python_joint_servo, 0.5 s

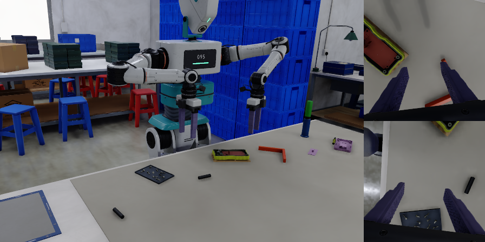R joints 83 56 -91 132 -97 88 -14, 330 -201 916, 0 0 -100, 100 0 0, 78. L joints 109 39 -126 118 -89 62 95, 387 171 885, 1 -1 -100, -36 93 -1, 64. Torso joints 389. Base. Camera 1413 -984 1401, -78 54 -31, 56 83 3
right.servo_j([1.452, 0.973, -1.589, 2.301, -1.701, 1.529, -0.242])
right.gripper.move(0.078)
left.servo_j([1.896, 0.682, -2.201, 2.063, -1.548, 1.074, 1.660])
left.gripper.move(0.064)
torso.move(0.389)
base.move(0.000, 0.000, 0.000)

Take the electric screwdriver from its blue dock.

right.servo_j([1.455, 0.972, -1.587, 2.303, -1.698, 1.532, -0.241])
left.servo_j([1.963, 1.093, -2.153, 2.085, -1.526, 1.279, 0.792])
